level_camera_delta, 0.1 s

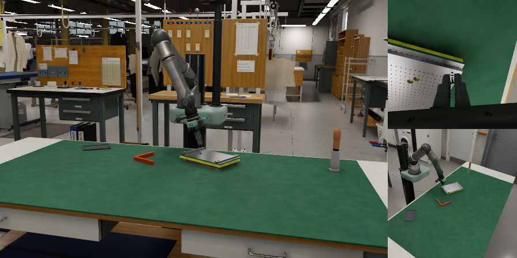R 37 460 1955, 29 95 -9, 30 0 95, 6. Base. Camera 532, 0 20 98, 100 -1 0

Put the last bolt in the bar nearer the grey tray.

R500500500500500500494 B500500500
